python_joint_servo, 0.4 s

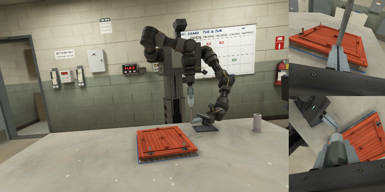R joints 102 21 -113 105 -68 6 110, 504 -155 272, 1 1 -100, 89 -46 0, 34. L joints 46 3 -108 48 23 35 -119, 503 -145 95, 11 -99 -7, -99 -11 0, 2. Torso joints 848. Base. Camera 1255 -586 428, -97 18 -16, 20 98 -9
right.servo_j([1.778, 0.359, -1.973, 1.833, -1.195, 0.100, 1.928])
right.gripper.move(0.034)
left.servo_j([0.795, 0.059, -1.879, 0.841, 0.409, 0.615, -2.072])
left.gripper.move(0.002)
torso.move(0.848)
base.move(0.000, 0.000, 0.000)

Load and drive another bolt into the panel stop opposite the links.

right.servo_j([1.786, 0.361, -1.969, 1.835, -1.201, 0.107, 1.929])
right.gripper.move(0.024)
left.servo_j([0.798, 0.062, -1.880, 0.851, 0.409, 0.609, -2.071])
left.gripper.move(0.003)
